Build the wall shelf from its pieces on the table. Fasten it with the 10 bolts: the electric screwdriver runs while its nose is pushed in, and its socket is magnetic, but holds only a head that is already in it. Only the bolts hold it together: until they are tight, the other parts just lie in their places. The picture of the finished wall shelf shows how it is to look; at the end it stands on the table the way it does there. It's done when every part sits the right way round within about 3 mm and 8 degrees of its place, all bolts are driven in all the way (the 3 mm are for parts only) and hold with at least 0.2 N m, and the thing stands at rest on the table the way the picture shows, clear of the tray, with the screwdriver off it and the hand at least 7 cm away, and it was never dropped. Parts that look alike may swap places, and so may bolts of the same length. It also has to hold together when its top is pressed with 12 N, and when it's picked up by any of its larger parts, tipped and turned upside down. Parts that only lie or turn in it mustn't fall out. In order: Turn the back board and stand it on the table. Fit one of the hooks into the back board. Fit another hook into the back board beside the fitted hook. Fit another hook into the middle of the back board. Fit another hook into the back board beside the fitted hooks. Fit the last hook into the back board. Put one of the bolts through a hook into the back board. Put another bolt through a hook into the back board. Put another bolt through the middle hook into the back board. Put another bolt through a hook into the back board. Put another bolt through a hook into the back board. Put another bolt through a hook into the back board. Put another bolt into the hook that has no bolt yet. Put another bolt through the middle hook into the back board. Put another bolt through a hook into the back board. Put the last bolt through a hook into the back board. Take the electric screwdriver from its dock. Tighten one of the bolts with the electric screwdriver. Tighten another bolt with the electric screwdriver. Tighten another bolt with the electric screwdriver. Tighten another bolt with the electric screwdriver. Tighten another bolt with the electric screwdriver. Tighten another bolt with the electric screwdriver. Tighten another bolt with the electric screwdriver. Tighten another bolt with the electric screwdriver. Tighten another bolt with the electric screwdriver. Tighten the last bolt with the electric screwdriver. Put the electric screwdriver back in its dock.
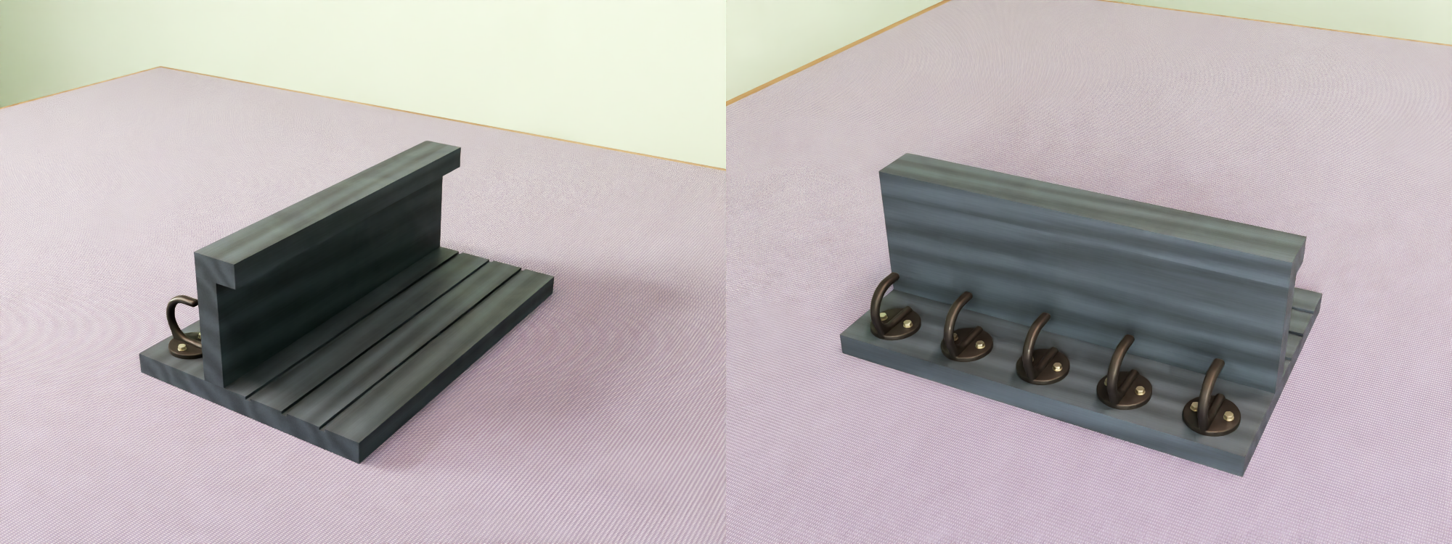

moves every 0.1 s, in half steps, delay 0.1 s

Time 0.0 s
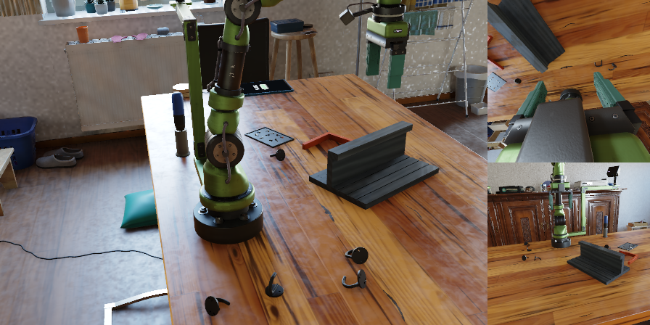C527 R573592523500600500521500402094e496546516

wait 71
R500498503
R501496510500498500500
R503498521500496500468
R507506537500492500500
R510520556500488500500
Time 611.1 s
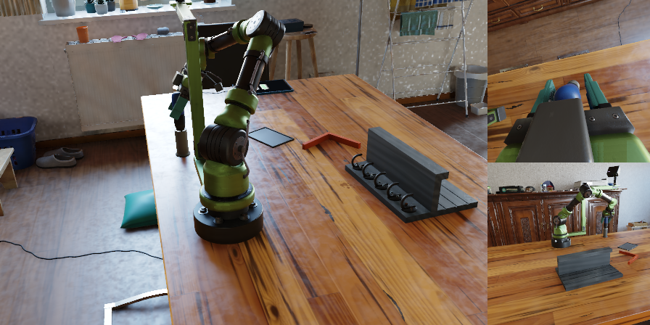C527 R439642621448585490482500598058e510570565

R500500500500500500460
R500500500500500500460
R500500500500500500460
R500500500500500500460
R500500500500500500460
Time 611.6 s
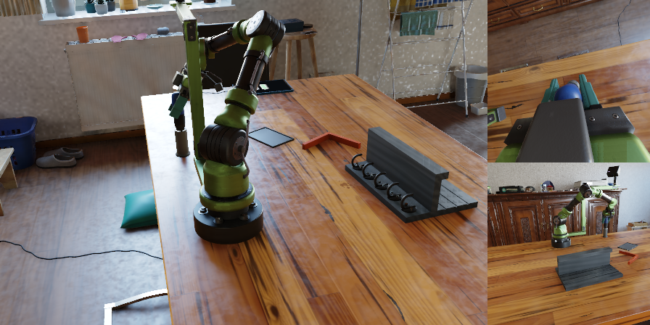C527 R439642621448585490482500598040e510570565

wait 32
R500494500
R497486500
R499466501
R501446501
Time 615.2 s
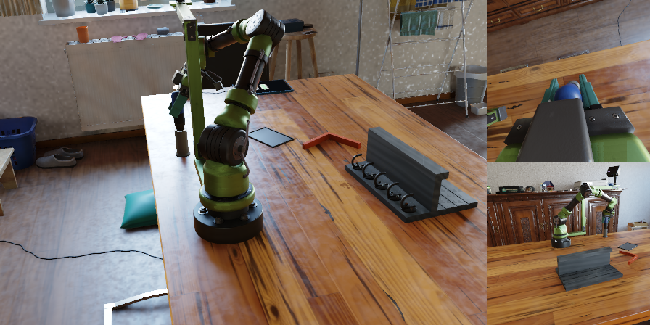C527 R438641621448585490482500598040e510569564

R504432502
R501426501
R509426498
R516430488
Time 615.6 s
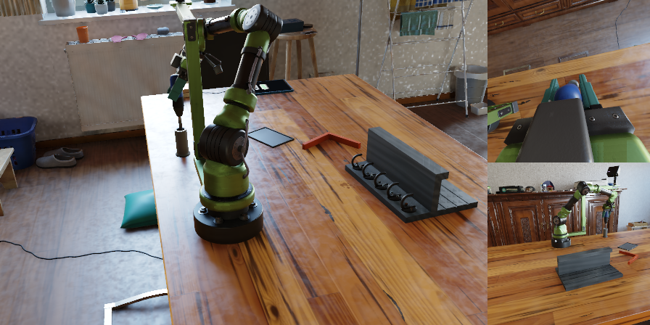C527 R439626621448585490482500598040e508565561

R536442478
R557456467
R575472467499504499500
R584484467496510496500
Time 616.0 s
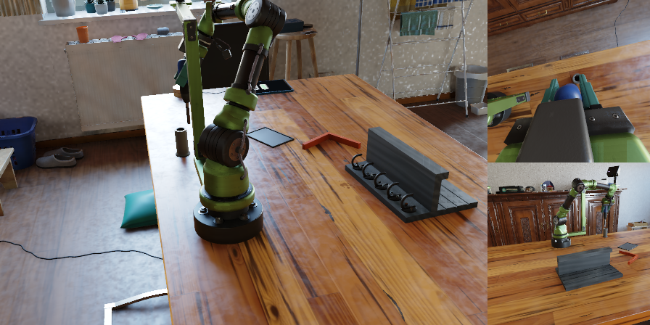C527 R448615616448585491482500598040e510560552

R583492478488520490500
R574498492482534484500
R565506506478548476500
R560512515477560472500
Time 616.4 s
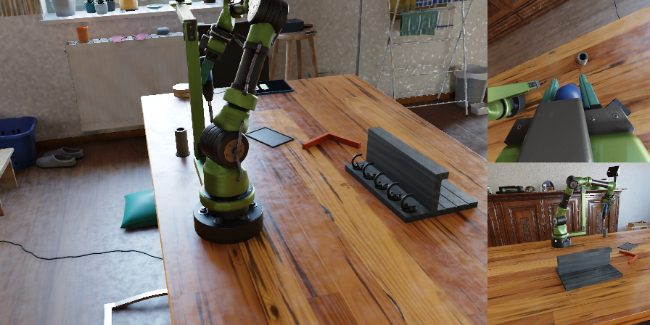C527 R465614612454589492502510600040e511555542

R560514518479566471500
R569514519483570470500
R576516515484570471500
R584516512487572471500
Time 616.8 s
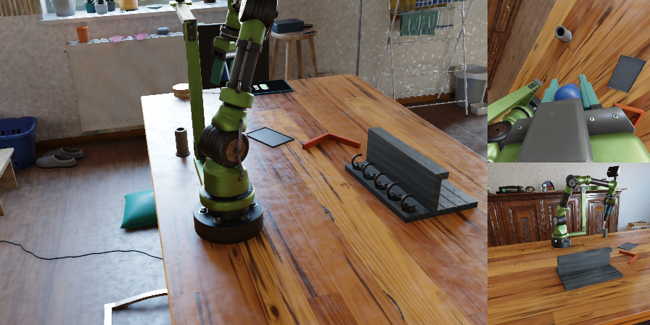C527 R479617616472596497552518584040e505553541

R590514507491572473500
R593510501495574474500
R599508496498574474500
R604506492501574475500
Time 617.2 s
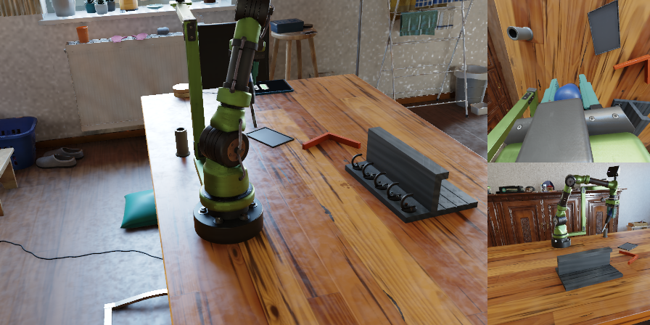C527 R498620617491600502590507543040e502552539

R605502485505574476500
R606498476509574478500
R603496468512574478500
R601496459515574478500
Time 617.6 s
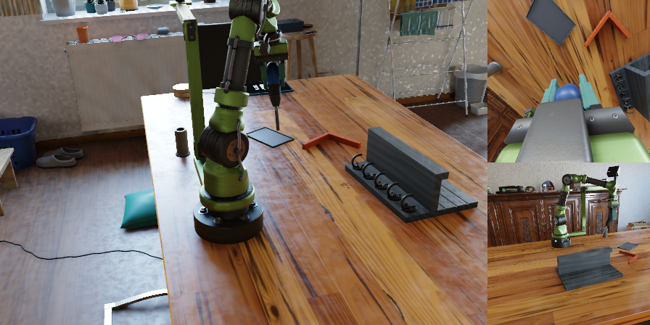C527 R520621613511599507599490490040e500550535

R600494452519572480500
R597492446523572481500
R593490439526572481500
R588490433529570481500
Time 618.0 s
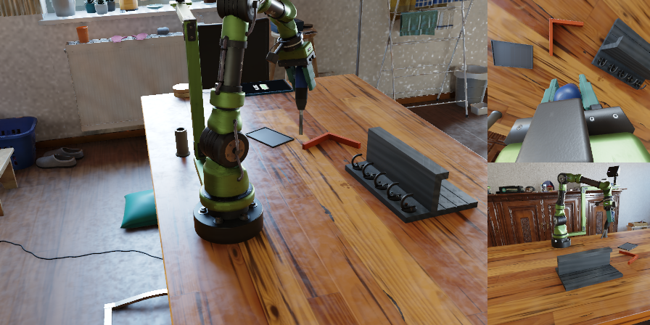C527 R542620602530595511577483439040e494547528

R582492433532564484500
R579498433532558487500
R581506440526546490500
R583514451517530492500
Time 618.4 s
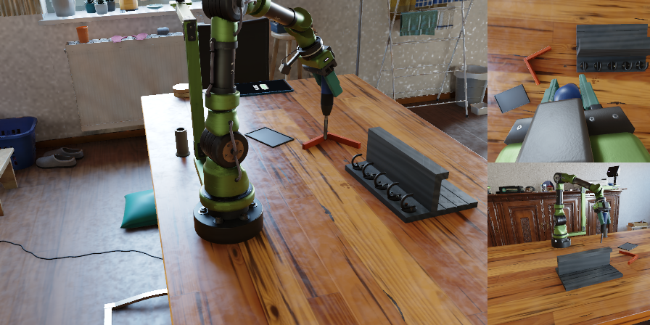C527 R559620588546587515540494409040e488546521

R581522467510516496500
R576532479
R560540491500502500500
R538546497
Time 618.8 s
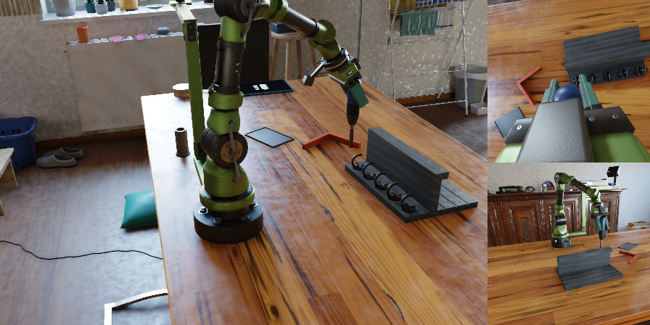C527 R576626581550585515530499405040e494546522

R517544501
R504536502
R500522503
R499508501
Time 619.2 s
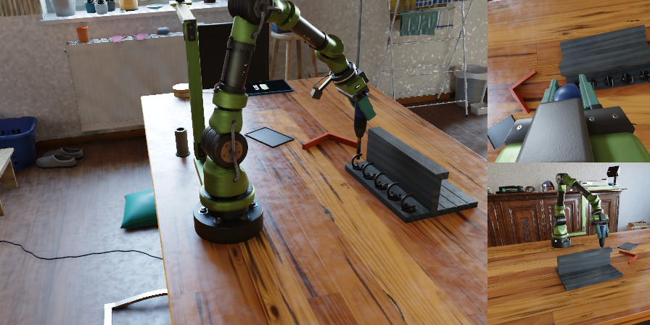C527 R580635581550585515530499405040e501548526

hold
hold
hold
hold
hold
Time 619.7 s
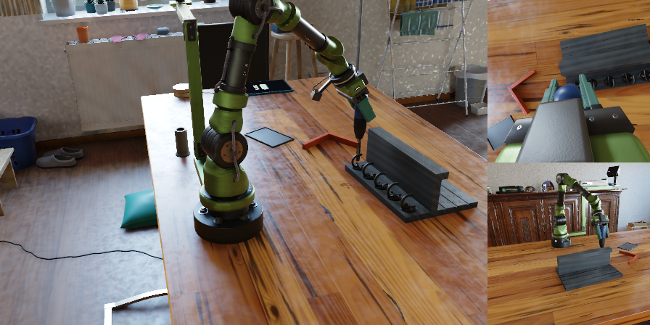C527 R580635582550585515530499405040e502548526

hold
hold
hold
hold
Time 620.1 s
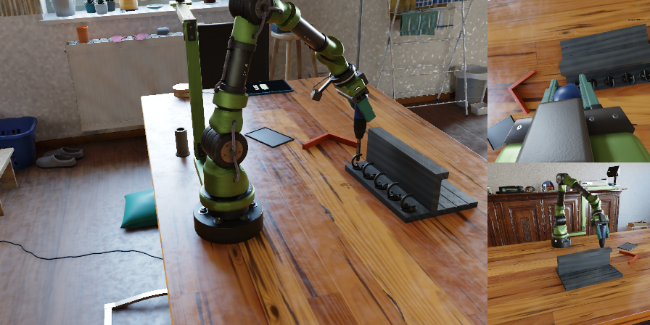C527 R580635582550585515530499405040e502548526

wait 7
R499500501
R499504501
R497506500
R499506499
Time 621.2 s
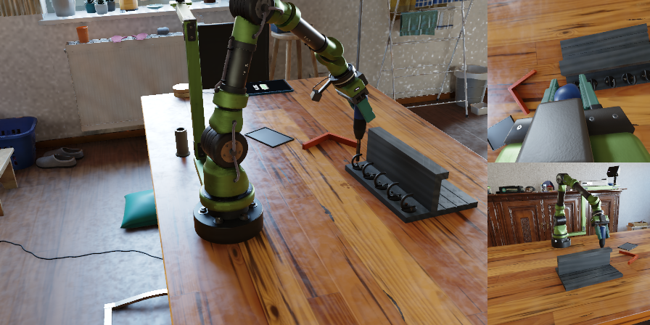C527 R580636582550585515530499405040e502548526

R500506500
R500506500
R499506501
R499510499
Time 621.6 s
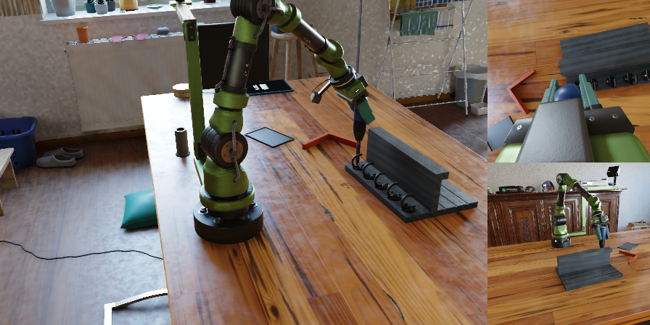C527 R580637582550585515530499405040e502549527

R499512499
R500514500
R500514500
R499512501
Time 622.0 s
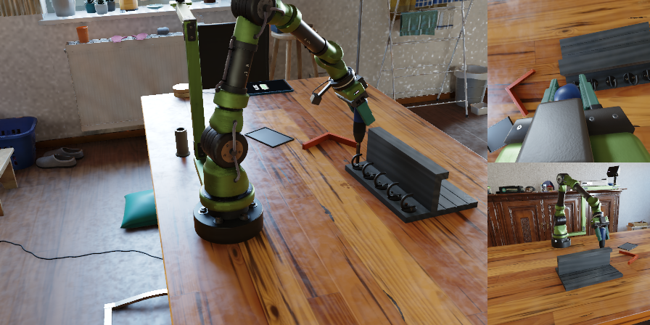C527 R580638582550585514530498405040e503549527

hold
hold
hold
hold
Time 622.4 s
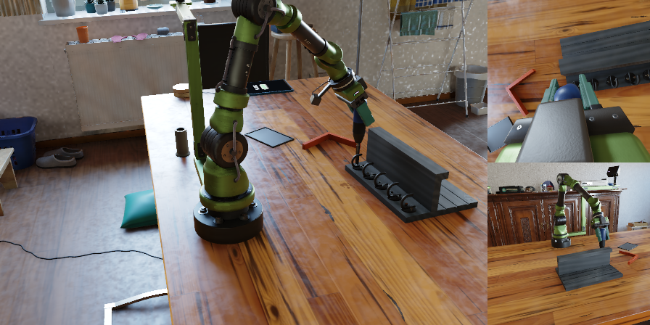C527 R579638582550585515530499405040e503549527

hold
R499508499
hold
R500508497
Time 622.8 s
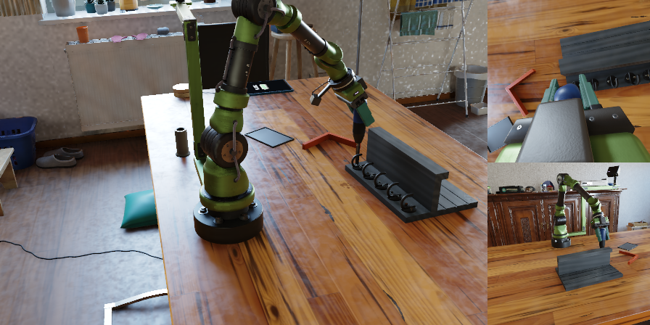C527 R579639582550585515530499405040e503549527

R501508499
hold
hold
R499508499
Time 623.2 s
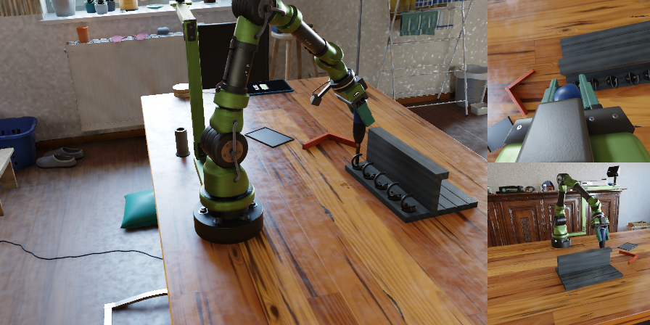C527 R579639582550585515530499405040e503549527

hold
hold
hold
hold
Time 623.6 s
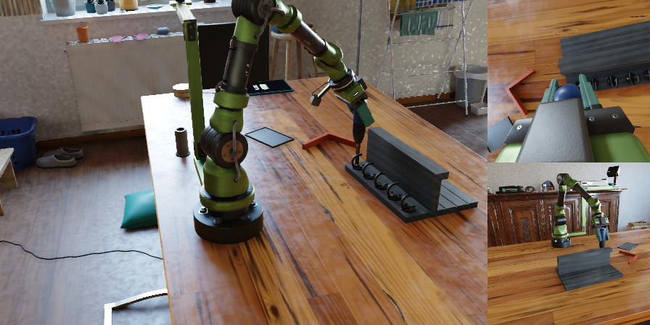C527 R579639582550585515530499405040e503549527

hold
R499508499
hold
R500508500
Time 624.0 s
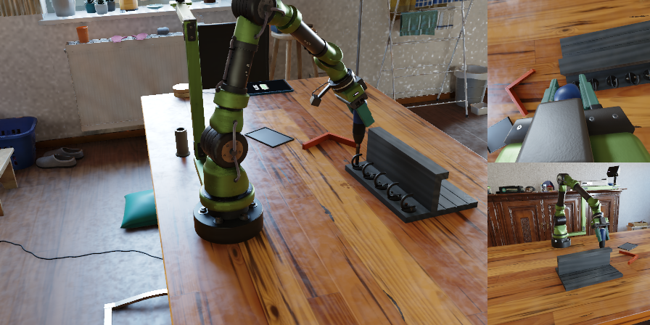C527 R579639582550585515530499405040e503549527

hold
R500508500
hold
hold
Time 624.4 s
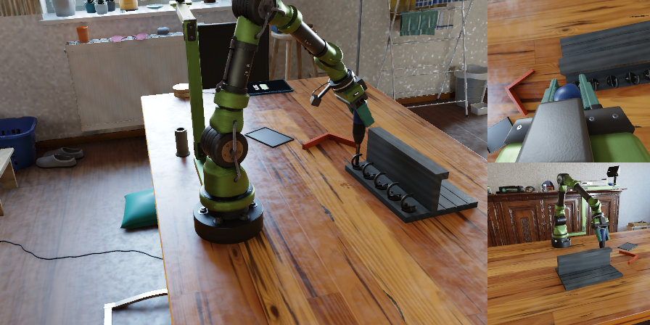C527 R579639582550585515530499405040e503549527

hold
hold
R500508500
hold
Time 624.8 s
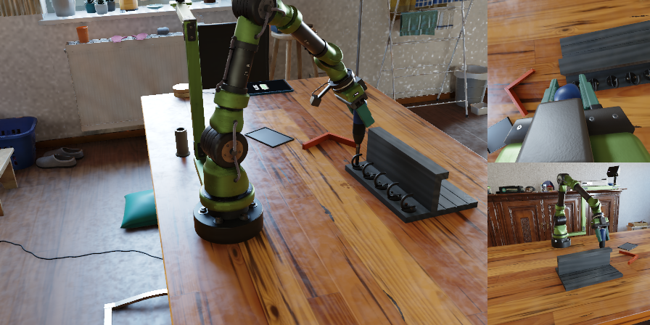C527 R579639582550585515530499405040e503549527

hold
R500508497
R500508497
hold
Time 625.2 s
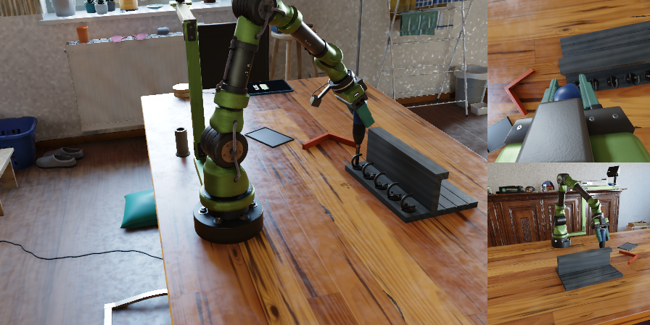C527 R579639582550585515530499405040e503549527

hold
hold
hold
hold
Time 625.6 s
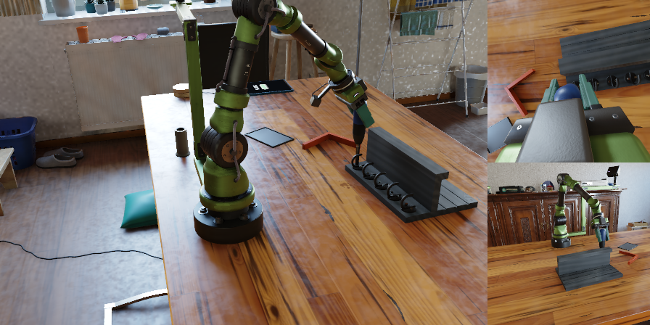C527 R579639582550585515530499405040e503549527

hold
hold
hold
hold
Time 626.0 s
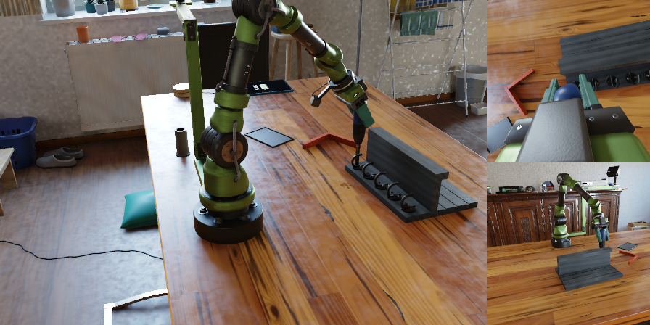C527 R579639582550585515530499405040e503549527

hold
hold
hold
hold
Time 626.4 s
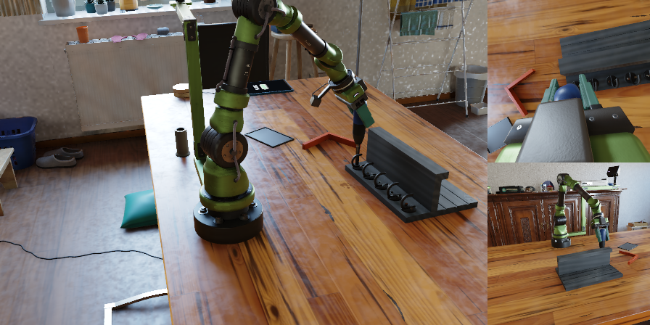C527 R579639582550585515530499405040e503549527

hold
hold
hold
hold
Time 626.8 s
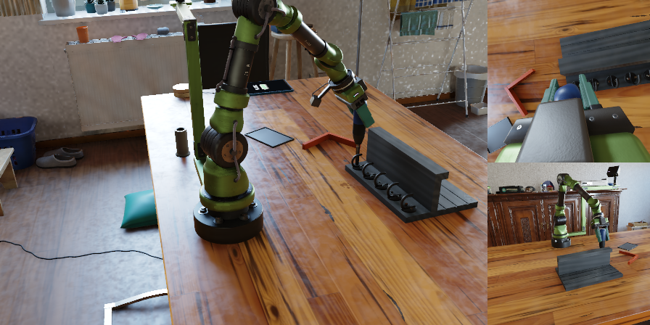C527 R579639582550585515530499405040e503549527

hold
hold
hold
hold
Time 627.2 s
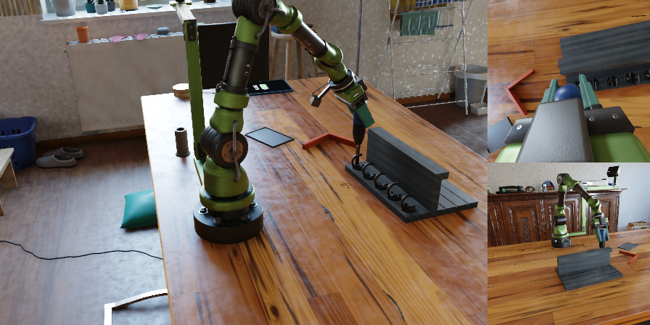C527 R579639582550585515530499405040e503549527

hold
hold
hold
hold
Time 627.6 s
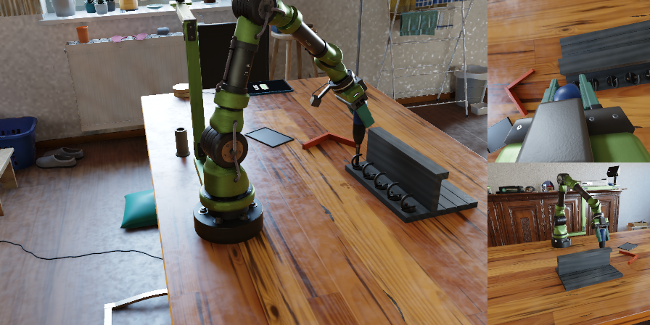C527 R579639582550585515530499405040e503549527

hold
hold
hold
hold
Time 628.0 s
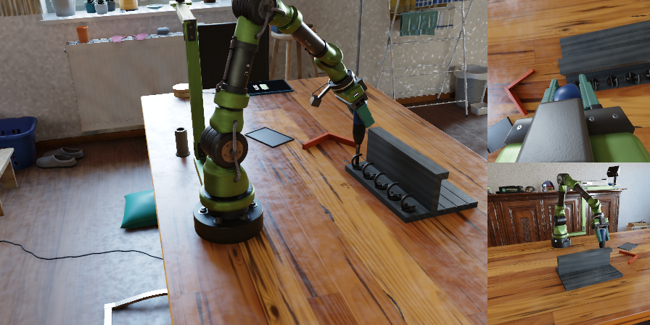C527 R579639582550585515530499405040e503549527

hold
hold
hold
hold
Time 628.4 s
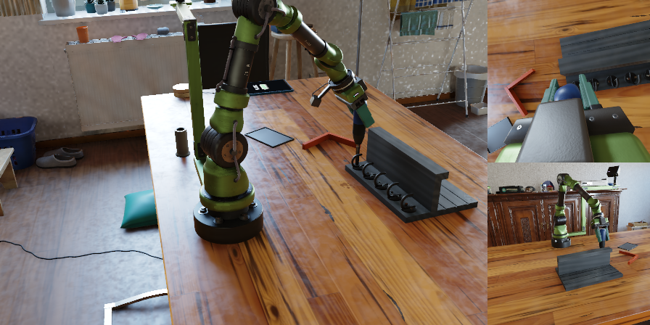C527 R579639582550585515530499405040e503549527

hold
hold
hold
hold
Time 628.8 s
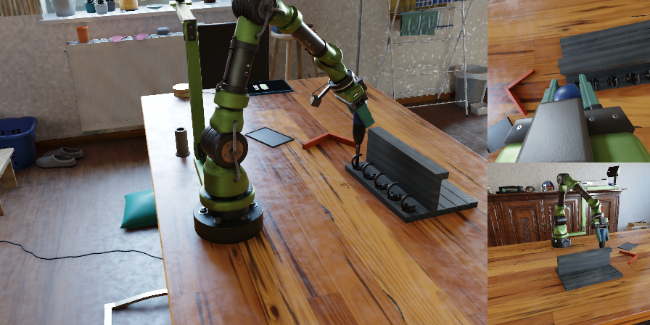C527 R579639582550585515530499405040e503549527

hold
hold
R500506500
R500494500
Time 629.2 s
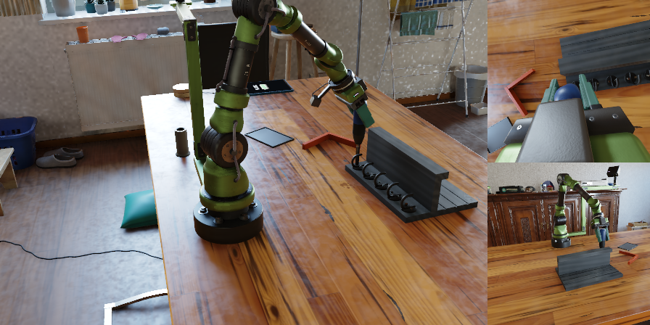C527 R579639582550585515530499405040e503549527

R499480499
R499474499
R500470500
R500464500
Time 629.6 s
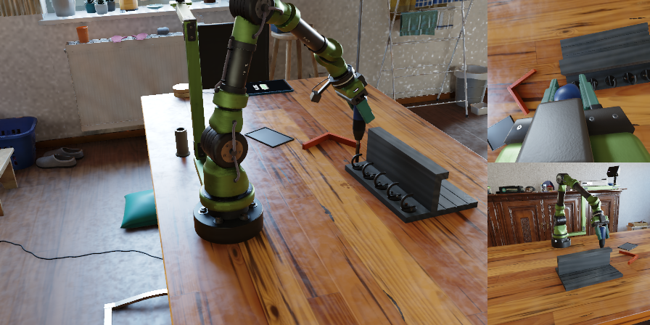C527 R579636582550585515530499405040e502548526

R500454500
R502454496
R505464487
R508482482
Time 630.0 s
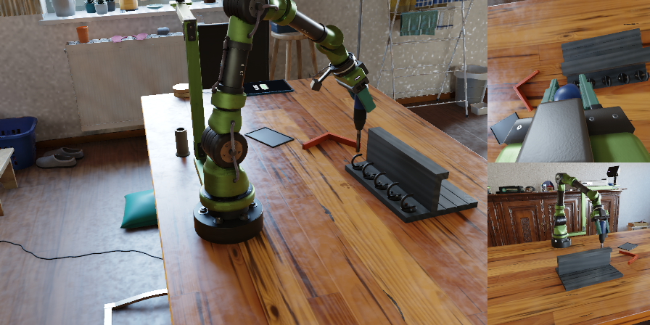C527 R579627581550585515530499405040e499547524

R509500478
R507520480
R502534490
R499540496
